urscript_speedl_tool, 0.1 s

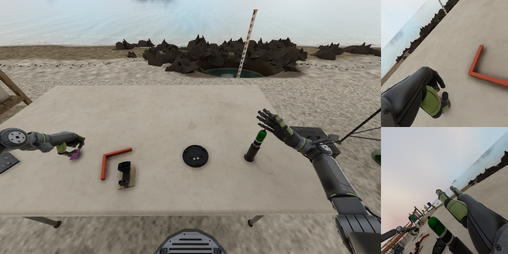R 318 417 386, -99 -3 -14, -13 -25 96, 49, tips 69 88 87, 34 146 93, 6 157 98, -23 148 93, -50 124 81. L -515 515 359, 0 100 0, -26 0 -97, 3, tips 17 -34 106, 18 -60 108, 7 -44 75, -10 -41 66, -21 -39 60. Base. Head 0 45. Camera 587, 0 71 71, 100 0 0

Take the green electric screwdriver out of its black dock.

speedl(in_tool([-0.014, -0.020, -0.005, 0.01, 0.32, 0.05]), a=5) # right
rq_move(126) # right
set_thumb([0.000, 0.000, 0.000]) # right
set_index([0.000, 0.000, 0.000]) # right
set_middle([0.000, 0.000, 0.000]) # right
set_ring([0.000, 0.000, 0.000]) # right
set_little([0.000, 0.000, 0.000]) # right
speedl(in_tool([0.000, 0.000, 0.000, 0.00, 0.00, 0.00]), a=5) # left
rq_move(247) # left
set_thumb([0.000, 0.000, 0.000]) # left
set_index([0.000, 0.000, 0.000]) # left
set_middle([0.000, 0.000, 0.000]) # left
set_ring([0.000, 0.000, 0.000]) # left
set_little([0.000, 0.000, 0.000]) # left
set_base([0.000, 0.000, 0.00])
set_head([0.00, 0.00])
